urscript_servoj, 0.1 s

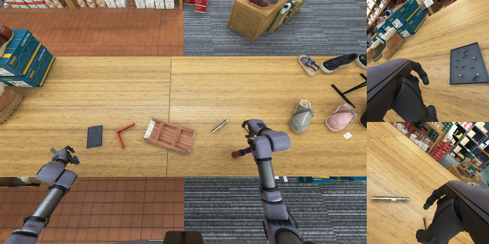R joints -8 21 117 16 -70 10, 439 -350 931, 0 1 -100, 100 0 0, 26, tips 15 18 124, 23 75 126, 5 44 74, -11 40 66, -27 38 59. L joints -31 50 86 7 -34 74, 312 637 836, 2 1 -100, -72 -69 -2, 26, tips 15 -18 109, 23 -75 110, 5 -43 74, -11 -40 66, -27 -38 59. Torso joints 558. Base. Head 0 69. Camera 216 0 1645, 36 0 -93, 0 -100 0
servoj([-0.1413, 0.3631, 2.0367, 0.2762, -1.2293, 0.1688]) # right
rq_move(186) # right
set_thumb([0.015, 0.018, 0.124]) # right
set_index([0.023, 0.075, 0.126]) # right
set_middle([0.005, 0.044, 0.074]) # right
set_ring([-0.011, 0.040, 0.066]) # right
set_little([-0.027, 0.038, 0.059]) # right
servoj([-0.5348, 0.8778, 1.5040, 0.1212, -0.5960, 1.2860]) # left
rq_move(185) # left
set_thumb([0.015, -0.018, 0.109]) # left
set_index([0.023, -0.075, 0.110]) # left
set_middle([0.005, -0.043, 0.074]) # left
set_ring([-0.011, -0.040, 0.066]) # left
set_little([-0.027, -0.038, 0.059]) # left
set_torso([0.558])
set_base([0.000, 0.000, 0.0000])
set_head([-0.0004, 1.1999])

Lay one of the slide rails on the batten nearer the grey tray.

servoj([-0.1410, 0.3631, 2.0366, 0.2752, -1.2299, 0.1686]) # right
rq_move(187) # right
set_thumb([0.015, 0.019, 0.124]) # right
set_index([0.022, 0.075, 0.126]) # right
servoj([-0.4940, 0.8801, 1.4338, 0.1058, -0.7023, 1.4564]) # left
set_index([0.024, -0.075, 0.110]) # left
